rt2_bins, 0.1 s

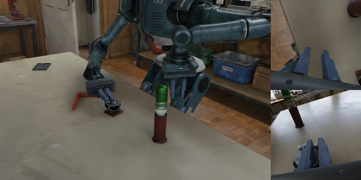R 467 201 60, 17 96 -20, 98 -17 -1, 11. L 298 390 108, -1 0 -100, 90 -44 -1, 24. Base. Camera 926 1011 499, -54 -75 -40, -81 58 0

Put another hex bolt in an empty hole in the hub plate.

0 128 128 128 128 128 128 195 128 128 128 128 128 128 200 128 128 128
